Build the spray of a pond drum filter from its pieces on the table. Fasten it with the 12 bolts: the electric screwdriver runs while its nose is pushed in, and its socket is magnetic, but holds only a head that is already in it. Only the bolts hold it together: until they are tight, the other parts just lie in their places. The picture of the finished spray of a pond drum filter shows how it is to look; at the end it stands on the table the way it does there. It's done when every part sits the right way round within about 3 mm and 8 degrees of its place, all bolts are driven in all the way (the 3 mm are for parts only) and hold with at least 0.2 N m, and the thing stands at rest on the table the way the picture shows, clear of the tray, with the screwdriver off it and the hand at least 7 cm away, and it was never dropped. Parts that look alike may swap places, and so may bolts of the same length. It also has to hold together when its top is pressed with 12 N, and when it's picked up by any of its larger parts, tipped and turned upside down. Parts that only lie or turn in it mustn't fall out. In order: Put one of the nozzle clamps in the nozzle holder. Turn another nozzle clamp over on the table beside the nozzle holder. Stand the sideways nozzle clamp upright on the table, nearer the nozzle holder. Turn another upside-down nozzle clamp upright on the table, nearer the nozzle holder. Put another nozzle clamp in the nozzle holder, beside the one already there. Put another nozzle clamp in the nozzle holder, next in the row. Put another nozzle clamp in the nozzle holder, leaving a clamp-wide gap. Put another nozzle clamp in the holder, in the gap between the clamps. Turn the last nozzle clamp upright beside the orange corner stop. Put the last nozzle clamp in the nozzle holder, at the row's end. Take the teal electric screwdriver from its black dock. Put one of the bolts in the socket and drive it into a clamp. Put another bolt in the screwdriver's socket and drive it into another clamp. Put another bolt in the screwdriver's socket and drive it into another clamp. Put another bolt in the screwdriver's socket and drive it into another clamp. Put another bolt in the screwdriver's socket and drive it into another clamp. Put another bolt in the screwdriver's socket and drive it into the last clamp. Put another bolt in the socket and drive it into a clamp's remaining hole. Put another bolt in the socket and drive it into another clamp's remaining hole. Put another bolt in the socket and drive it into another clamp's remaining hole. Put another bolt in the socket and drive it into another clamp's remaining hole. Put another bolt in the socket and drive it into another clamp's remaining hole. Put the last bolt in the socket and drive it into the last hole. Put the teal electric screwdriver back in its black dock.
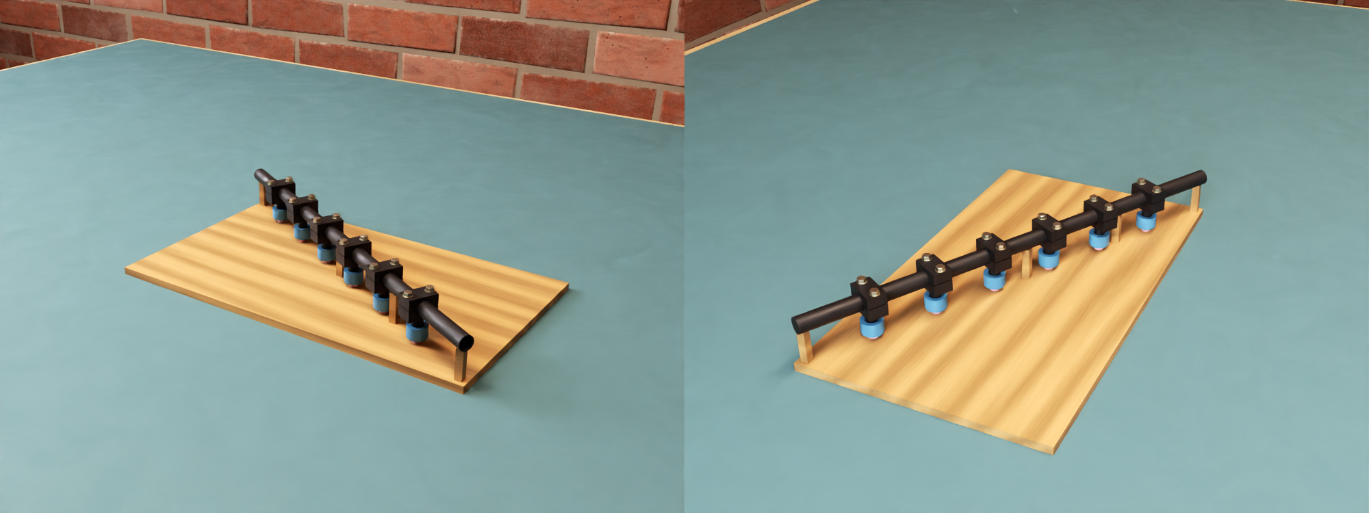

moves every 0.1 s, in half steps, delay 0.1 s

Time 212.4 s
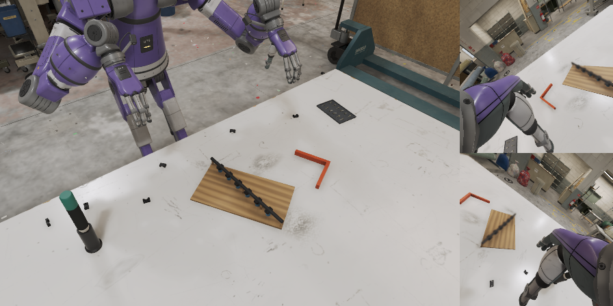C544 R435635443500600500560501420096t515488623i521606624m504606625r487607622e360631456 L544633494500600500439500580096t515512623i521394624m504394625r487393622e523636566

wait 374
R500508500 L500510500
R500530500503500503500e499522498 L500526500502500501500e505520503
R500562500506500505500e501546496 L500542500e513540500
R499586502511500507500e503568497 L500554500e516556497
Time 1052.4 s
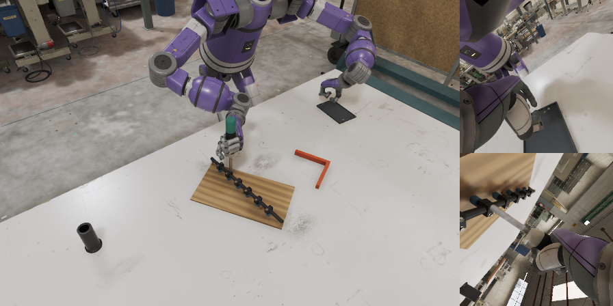C544 R491663427423505436564503423000t535564603i520537568m506537568r490534561e445633497 L612699550499600502561503421002t517466606i518440608m506456574r490460566e641638595

R500508500
hold
Rm499508492
hold
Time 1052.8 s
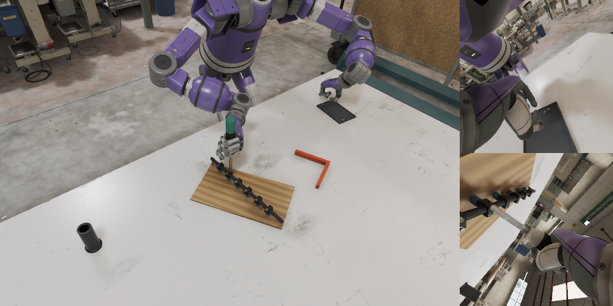C544 R491663427423505436564503423000t535564603i520537568m506536568r490534561e445633497 L612699550499600502561503421002t517466606i518440608m506456574r490460566e641638595

hold
hold
hold
hold
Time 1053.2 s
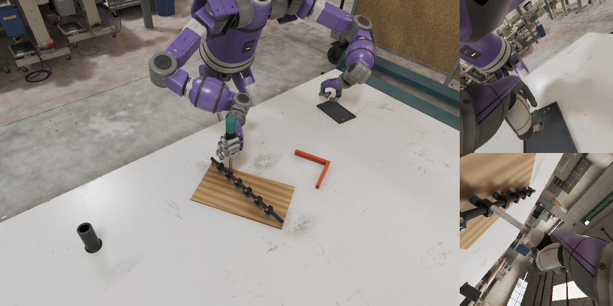C544 R491663427423505436564503423000t535564603i520537568m505536568r490534561e445633497 L612699550499600502561503421002t517466606i518440608m506456574r490460566e641638595

Rm501508492
hold
Rr500509492
hold
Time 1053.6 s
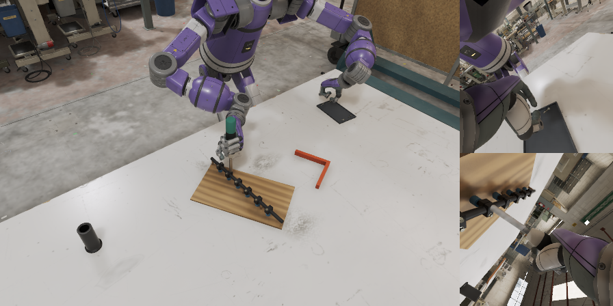C544 R490663427423505436564503423000t535564603i520537568m506536568r490534561e445633497 L612699550499600502561503421002t517466606i518440608m506456574r490460566e641638595

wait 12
Rm499508492
hold
hold
Rr499509492
hold
hold
Rm501508492
Ri502509489
hold
hold
hold
hold
hold
hold
Ri501509489
hold
hold
hold
hold
hold
Rm499508492
hold
R506506498498500507500 L502504499500502500500
R512502498500500513500 L504508501500504500500
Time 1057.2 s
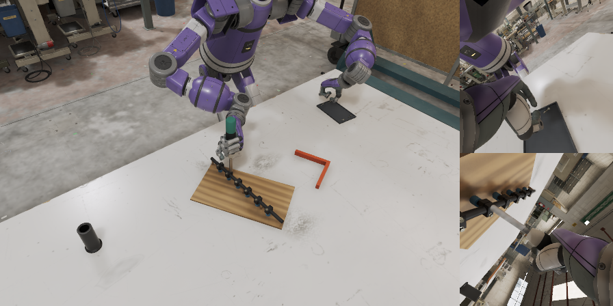C544 R491663427423505436564503423000t535564603i520537568m505536568r490534561e445633497 L612699550499600502561503421002t517466606i518440608m506456574r490460566e641638595

R524498497501500523500e527506485 L508514506500506500500
R535496498501500531500 L511518509500508500500
R541496498501500537500m501508492 L511520507500508500500
R543500497502502539500 L507520504500506500500
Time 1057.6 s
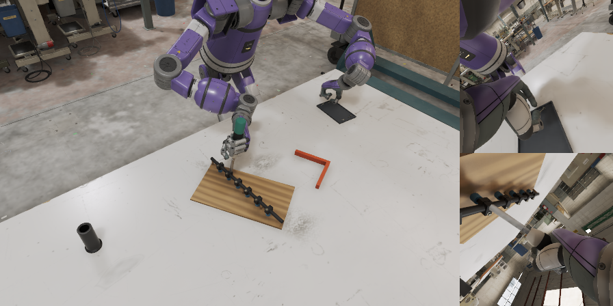C544 R496661426423494436563515423000t535564603i520537568m505536568r490534561e450634494 L614702551499600502557503418002t517466606i518440608m506456574r490460566e641639596

R541502496503502537500 L504516501
R537504497502500533500 L502512501
R527502498499500523500i501509489
R518498499500500515500 L500504500
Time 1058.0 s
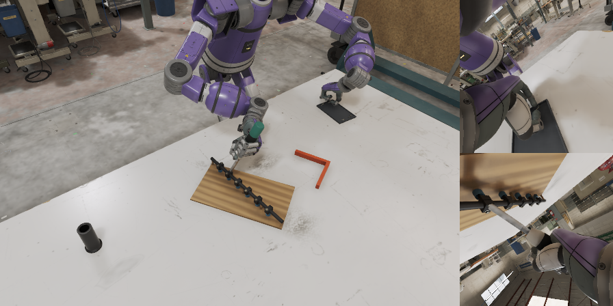C544 R504660426427477436557531424000t535564603i520537568m506536568r490534561e458637491 L615705551499600502556503417002t517466606i519441607m506456574r490460566e640640596

R514488498r500510492
R514474498 Li499500502
R514470498498500501500
R510476497 Li499499502
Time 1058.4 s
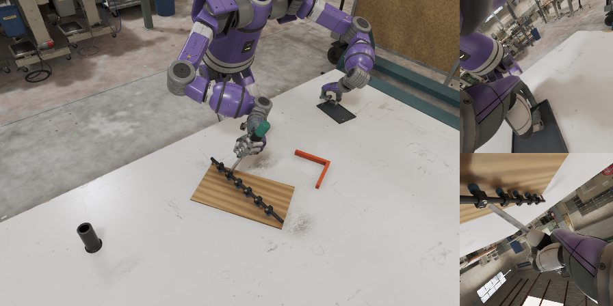C544 R507656425428474436555534424000t535564603i520537568m506536568r491534561e461637490 L615704552499600503556503417002t517466606i518441607m506456574r490460566e640640596

R506486498
Rm499508492 Li499499502
hold
hold
Li499498502
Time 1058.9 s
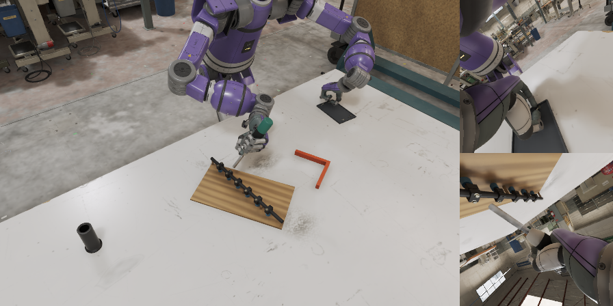C544 R508654425428473436555533424000t535564603i520537568m505536567r491534561e462636489 L615704551499600503556503417002t517466606i518441607m506456574r490460566e640640596

hold
hold
Rr499510493 L500502500i499498503
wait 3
L500502500
Rm500508492
hold
Rr499509492 Li499498501
hold
Le491520505
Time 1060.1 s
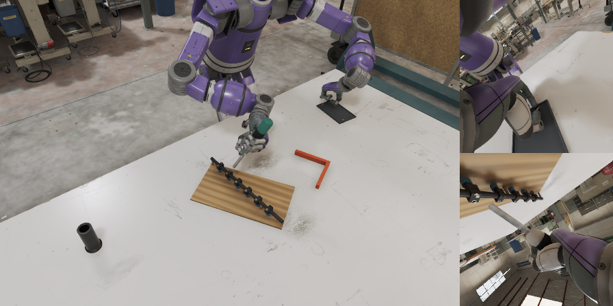C544 R508654425428473436555533424000t535564603i520537568m505536568r491534561e462636489 L615704551499600502556503417002t517466606i518441608m506456574r490460566e641640596

Rm501508492 Li500501500
Lt501497499i501504498m500500498r500500499
Lt501495498i501506497m500500497r500500497e503494497
Lm500500497
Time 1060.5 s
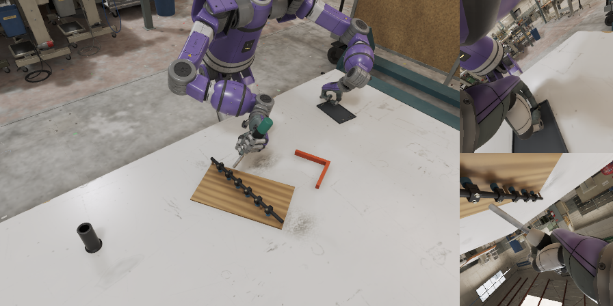C544 R508654425428473436555533424000t535564603i520537568m506536568r491534561e462636489 L615704552499600503556503417000t518464606i519443607m506456573r490460566e639642596

L501500498i500502499m500500497r500500497
L503502495t500498500i500502500m500500497r500500497
Rm500508492 L505504490t500498500m500500497r500500497
L505504490t500498500i501502500m500500497r500500497
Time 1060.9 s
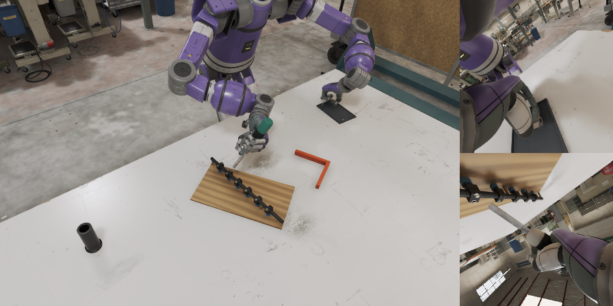C544 R508654425428473436555533424000t535564603i520537568m506536568r491534561e462636489 L615705551499600502556503417000t518461604i519447605m506456569r490460561e640641596

Rm499508492 L506504492t499502502i499497503m500500506r500500505
L508504491t499502502i499496504
L508504491i498495504m500500503
Rr499510493 L507506489m500500502e501494489
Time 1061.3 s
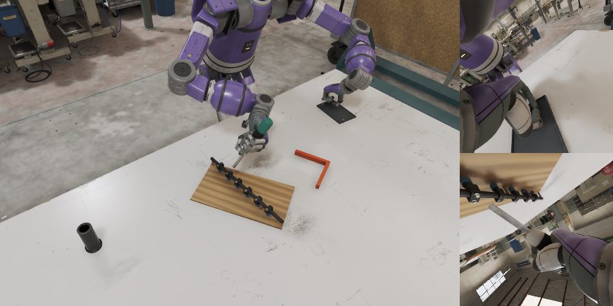C544 R508654425428473436555533424000t535564603i520537568m505536567r491534561e462636489 L617705549499600502556503417000t518462606i519446606m506457573r490460565e639641594

L506506492i499496503m500500501
L505508496i499496503
Lt500495500i500504500
L500502500i501505500
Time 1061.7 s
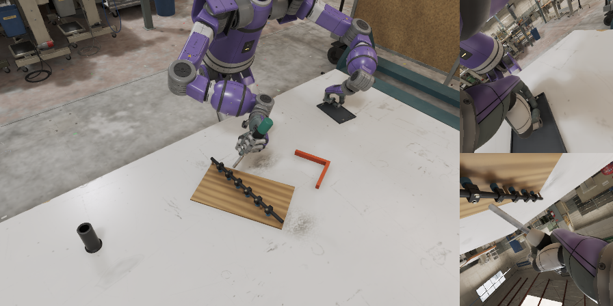C544 R508654425428473436555533424000t535564603i520537568m505537568r491534561e462636489 L618705547499600503556503417000t517462607i518443608m506457574r490460566e639640592

Li501505500
Lt500498499i500502499
Lt501496497i501505497m500500497r500500498
Lt501494496i501506496r500500497
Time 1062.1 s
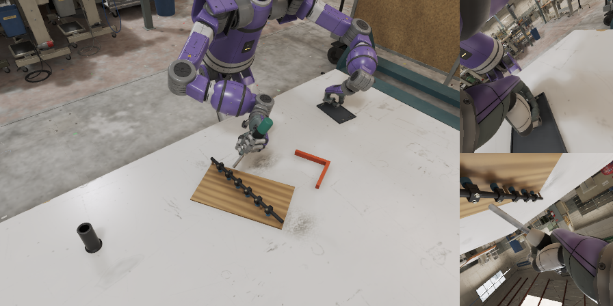C544 R508654425428473436555533424000t535564603i520537568m505537568r490534561e462636489 L618705547499600502556503417000t517458607i519447608m506457574r490460566e639641592

Lm500500497r500500497
Lm500500497r500500497
L501498502m500500497r500500497
Rm501508492 L501494502i501505498m500500497r500500497
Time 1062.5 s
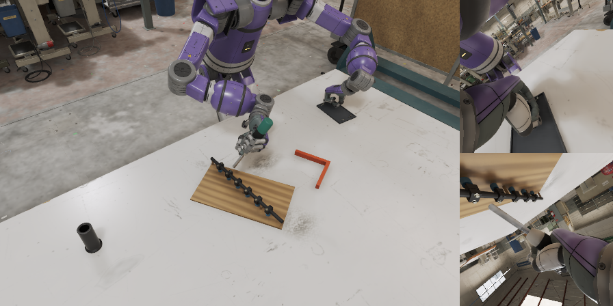C544 R508654425428473436555533424000t535564603i520537568m505537568r491534561e462636489 L618705547499600502556503417000t518458606i519448607m507457570r490460562e639641592

L500488500m500500497r500499497
L500484500m500500497r500499497e504484499
L500482500m500500497r500499497
L500482500m500500497r500499498e508478498
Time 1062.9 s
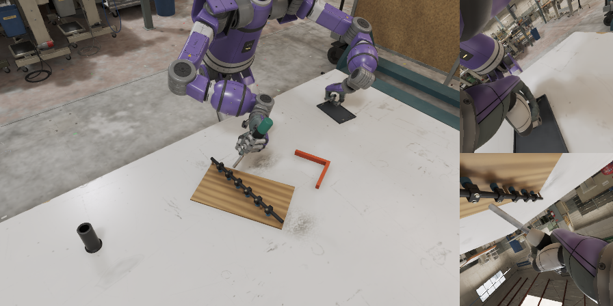C544 R508654425428473436555533424000t535564603i520537568m506537568r491534561e462636489 L618702547499600502556502417000t518458606i519448608m507457566r490459558e640639592

Rr499509492 L501484502m500499498
Rm500508492 Lr500499499
Lm500499499
Rm499508492 Lm500499499
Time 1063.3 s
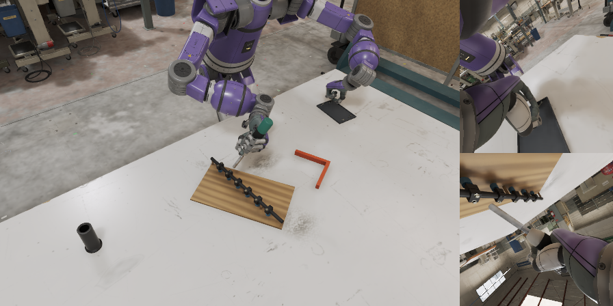C544 R508654425428473436555533424000t535564603i520537568m506536568r490534561e462636489 L618700547499600502556502417000t518458606i519448608m507455563r490457556e641636592

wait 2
L495498497t501496498i501503498m500500501r500500501
L490498495t500502499i499498499m500501505r500501505
L489496491t500507500i499493500m500502510r500503507
L489496491t500508500i499493500m500501509r500501505
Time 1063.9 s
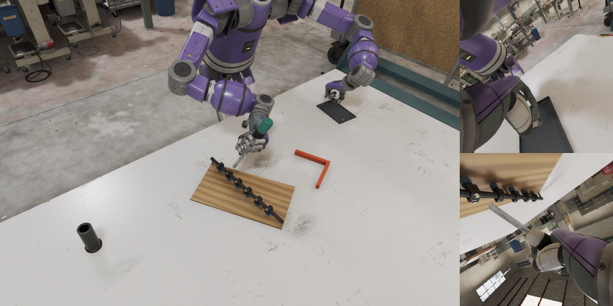C544 R508654425428473436555533424000t535564603i520537568m505536567r490534561e462636489 L616700547499600502556503417000t518459606i519446607m507456566r490458559e641636592

L492496494r500501505
Lr500500504
Lm500500502
hold
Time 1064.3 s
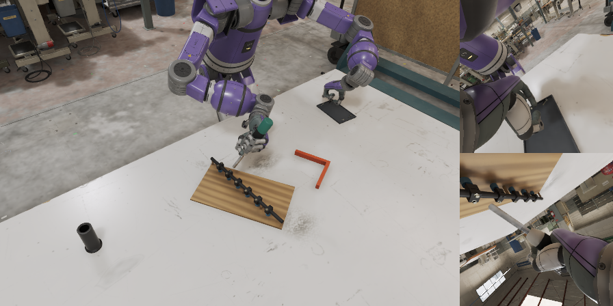C544 R508654425428473436555533424000t535564603i520537568m505536567r490534561e462636489 L615699546499600502556503417003t518466606i518440608m507456573r490460565e640636590

Rm500508492
hold
hold
hold
hold
hold
Rr499510493
Rm501508492
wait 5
Ri500509490m500508492
hold
hold
Rm499507492
Ri501509489
Rr500509492
hold
hold
hold
L501500496t500499500i500501500m500500499
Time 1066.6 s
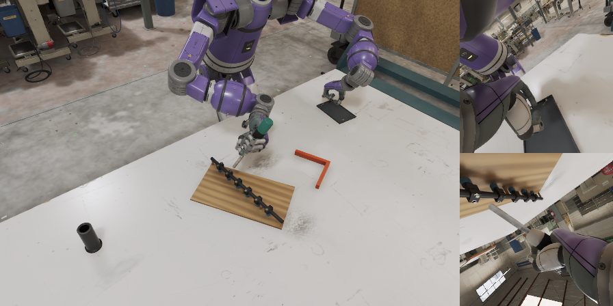C544 R508654425428473436555533424000t535564603i520538568m505537568r491534561e462636489 L615699546499600502556503417003t518466606i518440608m507457575r490459566e640636590

Ri502509489 L505500488t500496499i500503499m500500498r500500498
Rm500508492 L512500478501502502500t501494498i501505498m500500497r500500497e495492476
L520500464m500500497r500500497e493484462
L528500448500502500500t500502501i500498501m499500502r500500502
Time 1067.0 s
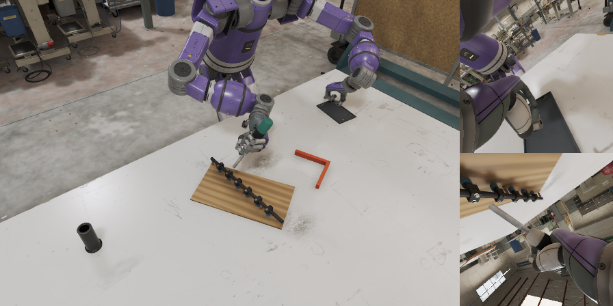C544 R508654425428473436555533424000t535564603i520538568m505537568r491534561e462636489 L617699542498600503555503417000t518462605i519444606m507457572r490459564e640636588

L533500438499504498500t499504502m499500502
L534500435m500500502e474492437
Re501494498 L532500442498504499500m500500501
Rm501508492r499509492 L524498457
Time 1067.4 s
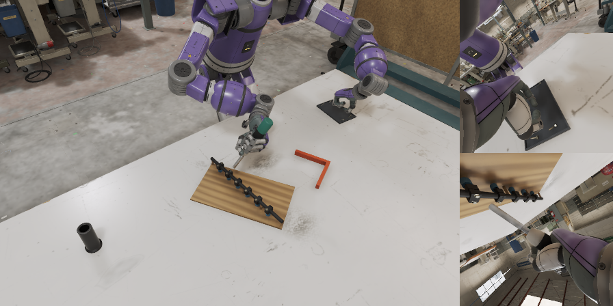C544 R508654425428473436555534424000t535564603i520538568m505537568r491534561e462636489 L624699529498600503553504416001t518465606i519441608m506457574r490459566e635634576

L516498472
L510500484
Ri501509489
hold
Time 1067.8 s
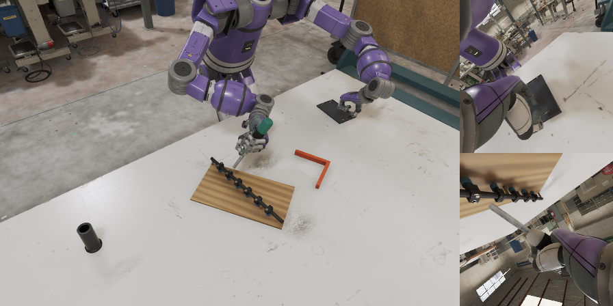C544 R508654425428473436555533424000t535564603i520538568m506537568r491534561e462635489 L627699524498600502553503415001t517465607i519441608m506457574r490459566e631633569

Rm499508492 L500500500500500500500
hold
hold
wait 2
Ri500509489
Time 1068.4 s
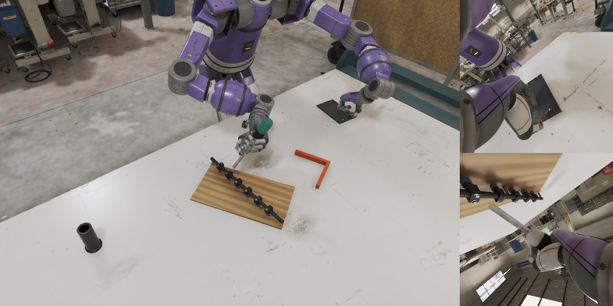C544 R508654425428473436555533424000t535564603i520538568m505537567r491534561e462635489 L627699524498600502553503415001t517465607i519441608m506457574r490459566e631633568

Rr499510493
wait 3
Ri501508488
L502502501
L505506503
L508512506
